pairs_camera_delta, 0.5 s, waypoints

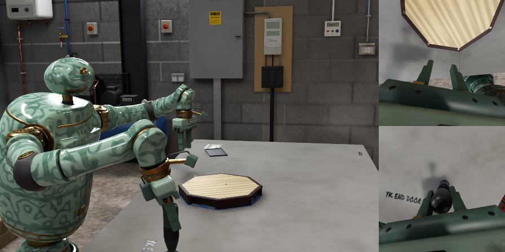R -38 224 1055, 28 92 26, 29 18 -94, 36. L -17 84 1840, 2 98 19, -55 17 -82, 40. Base. Camera 1373, -2 -98 -19

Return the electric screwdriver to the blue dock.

R: position x=+0 y=+7 z=+3 rotation rx=-0.1 ry=-0.1 rz=-0.1 grip=-10 | L: position x=+0 y=+0 z=+0
